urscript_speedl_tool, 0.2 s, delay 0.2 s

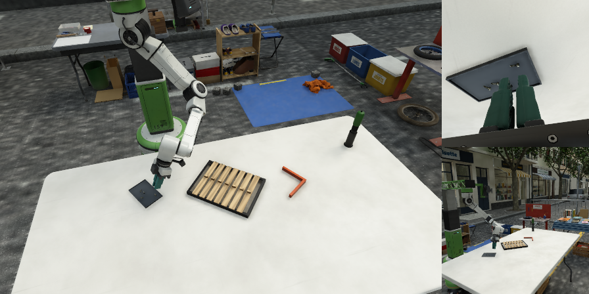R -322 965 790, -37 90 -23, 54 0 -84, 10. Base. Camera 1032, -2 68 73, 100 3 0

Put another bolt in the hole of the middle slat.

speedl(in_tool([-0.110, 0.012, 0.085, 0.71, -0.42, 1.08]), a=5)
rq_move(228)
set_base([0.000, 0.000, 0.00])
